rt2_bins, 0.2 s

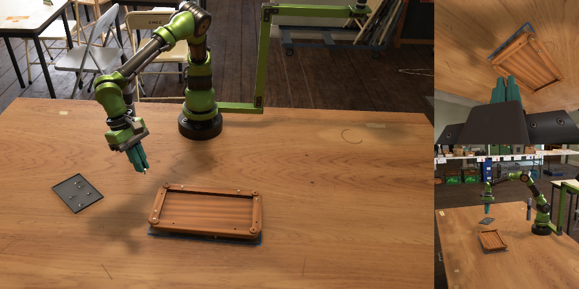R 434 -115 177, 17 30 -94, -82 57 4, 6. Camera 1166 121 830, -79 -4 -61, -6 100 1

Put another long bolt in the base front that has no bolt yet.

0 139 150 106 136 110 80 254
